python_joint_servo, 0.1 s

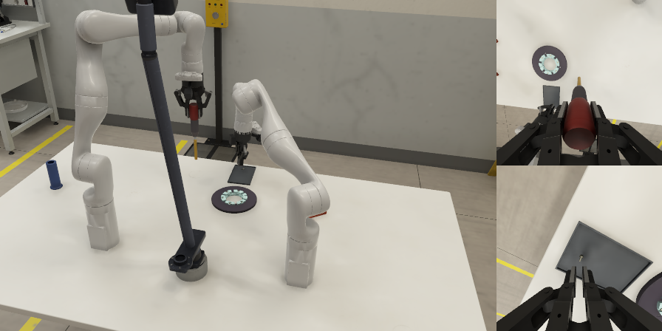R joints 39 66 32 47 -34 73 -73, 647 12 53, -1 6 -100, -86 -51 -2, 9. L joints 3 17 -36 81 11 85 132, 421 129 354, 1 1 -100, -16 99 0, 34. Camera -1001 -411 991, 85 20 -49, 24 -97 2
right.servo_j([0.681, 1.152, 0.555, 0.816, -0.589, 1.280, -1.282])
right.gripper.move(0.009)
left.servo_j([0.054, 0.299, -0.636, 1.416, 0.185, 1.483, 2.300])
left.gripper.move(0.034)

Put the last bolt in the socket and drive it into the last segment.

right.servo_j([0.722, 1.175, 0.620, 0.808, -0.605, 1.286, -1.417])
right.gripper.move(0.010)
left.servo_j([0.054, 0.298, -0.636, 1.414, 0.184, 1.485, 2.300])
left.gripper.move(0.024)
